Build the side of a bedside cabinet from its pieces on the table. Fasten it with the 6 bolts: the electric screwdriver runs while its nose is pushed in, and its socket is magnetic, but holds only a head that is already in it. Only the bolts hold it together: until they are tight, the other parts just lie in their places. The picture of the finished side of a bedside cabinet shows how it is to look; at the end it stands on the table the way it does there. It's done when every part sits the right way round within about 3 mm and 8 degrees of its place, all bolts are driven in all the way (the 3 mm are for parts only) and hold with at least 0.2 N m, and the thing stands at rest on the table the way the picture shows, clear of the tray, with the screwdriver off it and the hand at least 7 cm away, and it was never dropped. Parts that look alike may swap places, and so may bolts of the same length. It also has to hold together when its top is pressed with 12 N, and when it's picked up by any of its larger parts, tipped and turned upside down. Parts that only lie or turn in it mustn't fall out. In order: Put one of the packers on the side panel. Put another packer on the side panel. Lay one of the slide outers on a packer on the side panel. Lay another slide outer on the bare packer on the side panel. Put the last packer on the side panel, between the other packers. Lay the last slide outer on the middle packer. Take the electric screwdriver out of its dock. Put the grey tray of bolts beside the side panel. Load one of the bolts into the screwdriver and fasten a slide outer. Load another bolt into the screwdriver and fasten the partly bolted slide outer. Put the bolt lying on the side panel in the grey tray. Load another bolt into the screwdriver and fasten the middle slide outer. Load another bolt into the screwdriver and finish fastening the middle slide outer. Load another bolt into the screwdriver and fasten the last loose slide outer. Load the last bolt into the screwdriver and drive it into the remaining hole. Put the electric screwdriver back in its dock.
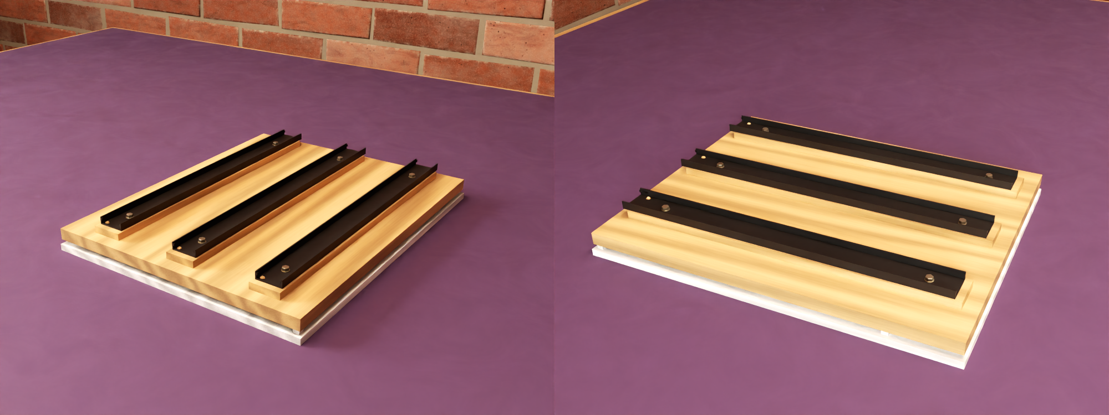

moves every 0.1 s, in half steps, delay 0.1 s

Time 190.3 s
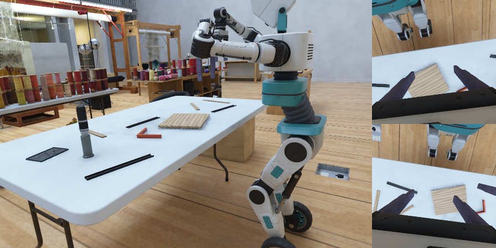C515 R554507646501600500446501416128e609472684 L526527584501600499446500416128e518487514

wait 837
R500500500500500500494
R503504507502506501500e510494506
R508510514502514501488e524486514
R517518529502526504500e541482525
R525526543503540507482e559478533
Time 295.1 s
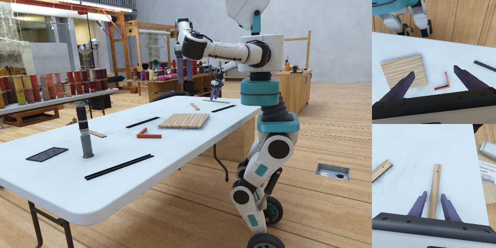C515 R556594801475594524571500571046e611506725 L499527568501600500470500404128e509488498

R495512504
R496508502
R499504502
R500502500
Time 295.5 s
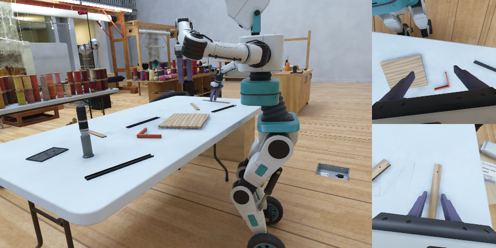C515 R555596802475594524571500571046e608508725 L499527568501600500470500404128e509488498

hold
R500500500500500500466
hold
R500500500
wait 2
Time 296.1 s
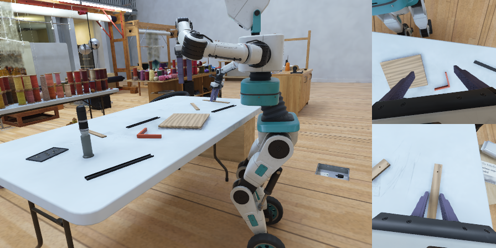C515 R555596802475594524571500571028e608508725 L499527568501600500470500404128e509488498

hold
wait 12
R500498500
R500492500
R500482500
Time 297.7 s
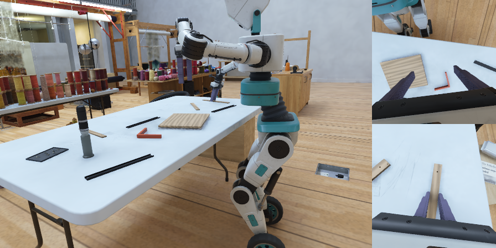C515 R555596802475594524571500571027e608508725 L499527568501600500470500404128e509488498

R501470498
R498462492500498500500
R491460480501492498500
R483464462500486496500
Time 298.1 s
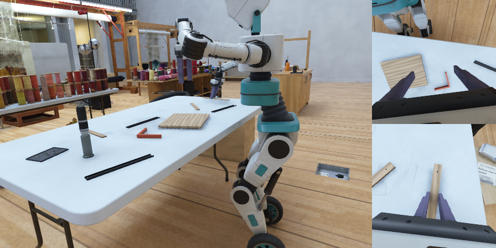C515 R554589801475594524569500572027e611505725 L499527568501600500470500404128e509488498

R474472442499480495500
R466482428497476493500
R460490415498472492500
R459492410498470492500
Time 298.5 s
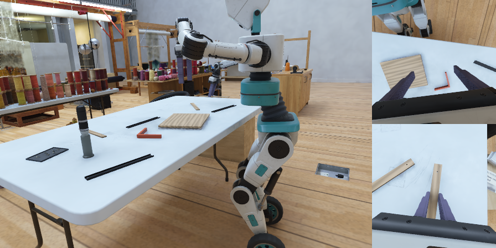C515 R548584787476595520557497582027e618501725 L499527568501600500470500404128e509488498

R459490410495470492500
R459490410495468492500
R459490410497468493500
R458490411497468493500e486490501
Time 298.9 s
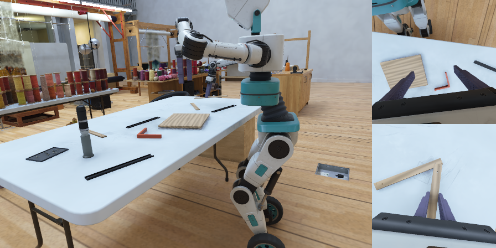C515 R539582767478597513535495593027e620500725 L499527568501600500470500404128e509488498

R458492411496468495500 Le499504502
R456494410496470495500e474492501
R458492411496470495500
R456488410496468495500
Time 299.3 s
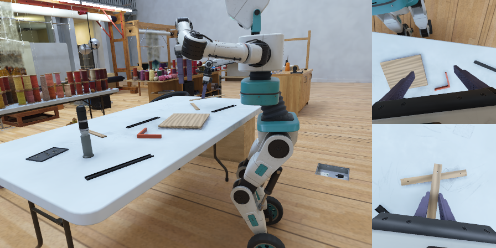C515 R529579747479598506512496599027e616499725 L499527568501600500470500404128e509488498

R459492410498468496500
R457492409497468498500e460490497
R457492409495468497500 Le501506503
R457492409497468498500e452492494
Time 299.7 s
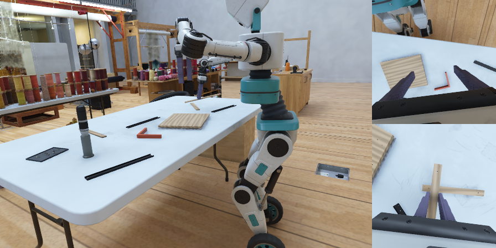C515 R520577727481598499487499599027e607497725 L499527568501600500470500404128e509487498

R459492412496470500500 Le501506503
R459488412496470500500e451486489
R462492412496468500500 Le501506503
R458488411496468502500e445488483
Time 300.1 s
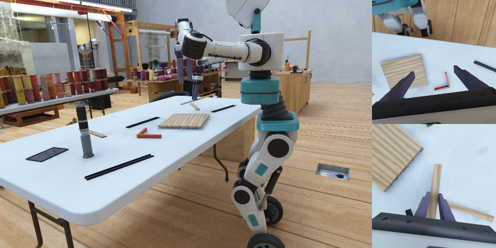C515 R511575707483598492464501593027e597497723 L499527568501600500470500404128e509488498

R461494411496468500500
R456486410495468501500
R459492410495470501500
R456490410496470502500
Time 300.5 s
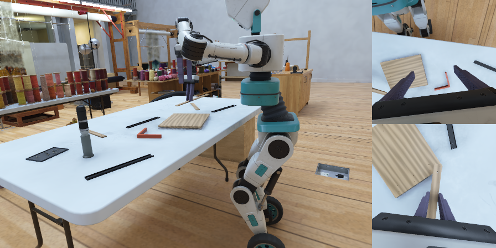C515 R502574687486598485442504581027e584495719 L499527568501600500470500404128e509489499

R456490410495468504500
R456490410495468504500e443498463
R458492411495470504500
R458490411494470506500
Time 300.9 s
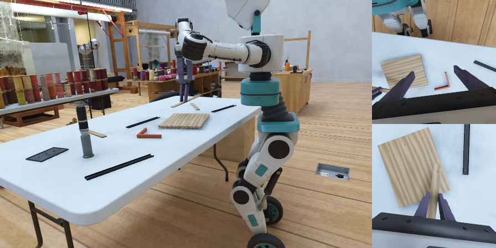C515 R492572667488597479424505564027e570496711 L499528568501600500470500404128e509489499

R459490410494470506500
R459490410494470506500
R459490410495470509500
R461492413495470509500
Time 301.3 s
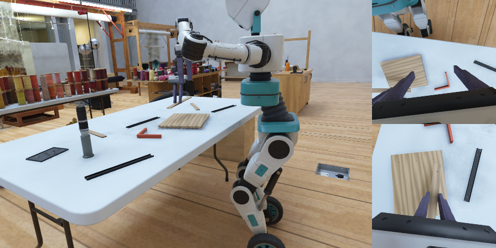C515 R483569647491596472411504544027e557497700 L499527568501600500470500404128e509489499

R466500425494474506500
R471508440495480504500
R479516457497486505500
R488518474498492503500
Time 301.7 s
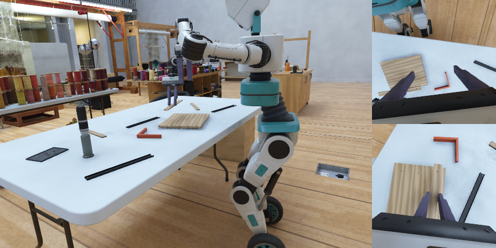C515 R476570631493594467404502527027e548500688 L499527568501600500470500404128e509489499

R495516490499496502500
R498514499
hold
hold
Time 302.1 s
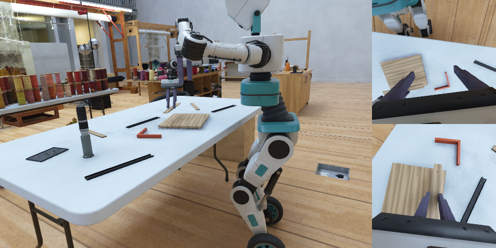C515 R474574629493594466403501524027e546502685 L499527568501600500470500404128e509489499

hold
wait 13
R501504498
R501510498
R500520500
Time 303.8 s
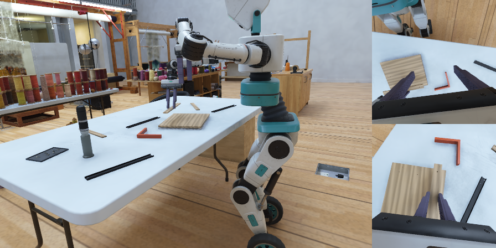C515 R474574629493594466403501524027e547503685 L499527568501600500470500404128e509489499

R500530500
R501538498
R501540498
R500536500501500503500
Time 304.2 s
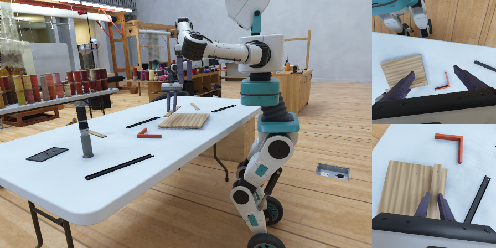C515 R475580629493594466403501524027e546506685 L499527568501600500470500404128e509489499

R500534500e501510498
R500530500
R500522500
R500516500
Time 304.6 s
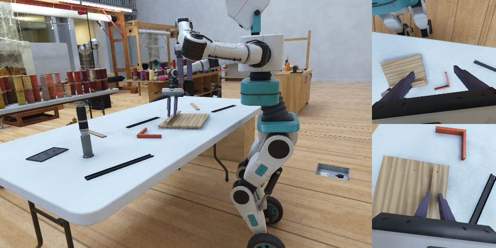C515 R475587629492594466403500524027e546509684 L499527568501600500470500404128e509489499

R500508500
R500506500
R499504502
R500504500
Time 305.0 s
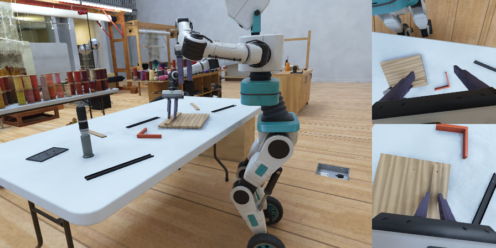C515 R475590629492594467403500524027e546510683 L499527568501600500470500404128e509489499

hold
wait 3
R500502500
hold
R498502499
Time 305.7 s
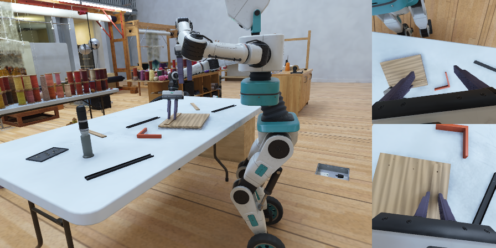C515 R475591629492594466403500524027e546511683 L499527568501600500470500404128e509489499

hold
R501500498
hold
hold
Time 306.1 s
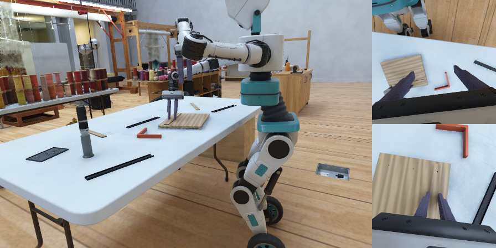C515 R475591629492594467403500525027e546511683 L499527568501600500470500404128e509489499

R500502500
R500504500
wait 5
R500504500500500500519
hold
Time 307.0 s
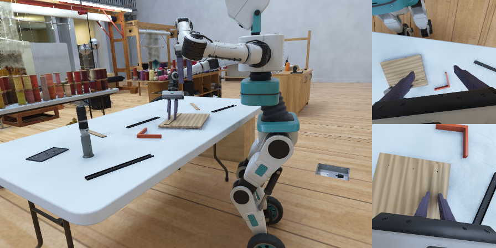C515 R475591629491594466403500524027e546511683 L499527568501600500470500404128e509489499

hold
hold
hold
R502500501
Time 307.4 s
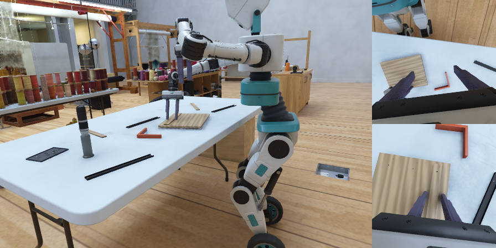C515 R474591629491594466403500524046e546511683 L499527568501600500470500404128e509489499

R502492504
R504478509
R503466511
R504458512
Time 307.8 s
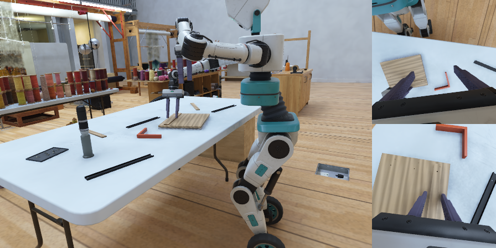C515 R475588630491594466403500525046e547510685 L499527568501600500470500404128e509489499

R504454516
R502456515
R503464514
R504474509
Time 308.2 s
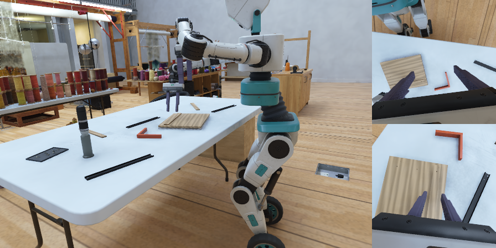C515 R476578633491594466403500525046e549505688 L499527568501600500470500404128e509489499

R501482505
R501492503
hold
R500500500
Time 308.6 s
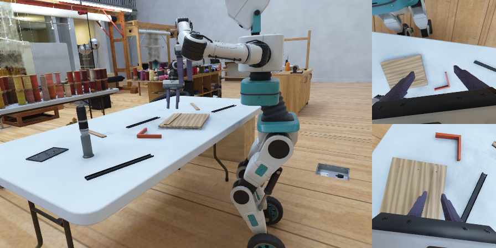C515 R476575634491594466403500524046e549503690 L499527568501600500470500404128e509489499

hold
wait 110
R502500508
R506498520501498498500
R513498536503496499500
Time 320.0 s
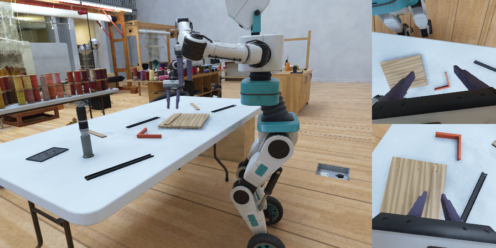C515 R477575636492594467403500524046e549503690 L499527568501600500470500404128e509489499

R519496554506494501500
R525496571509494501500
R530494581507492500504
R532494587507490500500
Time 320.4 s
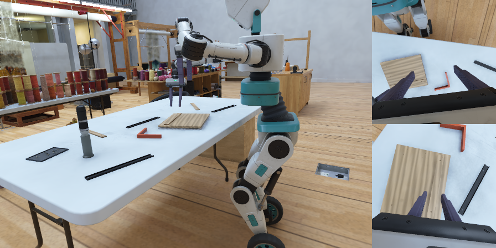C515 R481574649493595471402498520046e554501697 L499527568501600500470500404128e509489499

R531492589509490501500
R531494589510490499500e535484535
R531494591510492499500
R532494590508492498500
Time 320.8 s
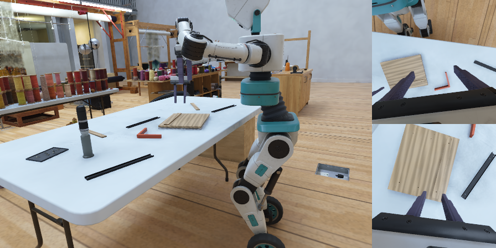C515 R489572671494597477401497512050e565498708 L499527568501600500470500404128e509489499

R533496588508490498500
R533494588510490499500
R533492588510492499503
R532494590508492498500
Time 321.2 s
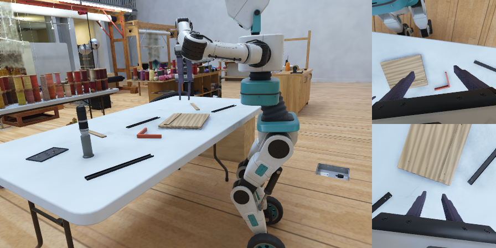C515 R496571688496598483400497505050e571497712 L499527568501600500470500404128e509489499

R530496590508490498500
R531494589508490498500
R531492589510492499496
R532494590510492499500
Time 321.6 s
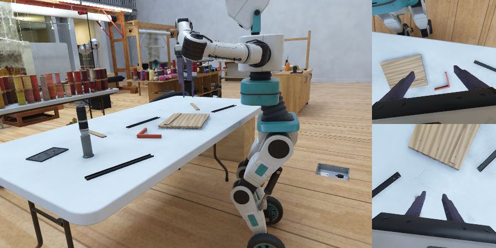C515 R503570708498599488400498498053e578497717 L499527568501600500470500404128e509489499

R532494590508490498500
R531494589508490498507
R531494589510492499500e516490505
R529502580508492498500 Le502500501
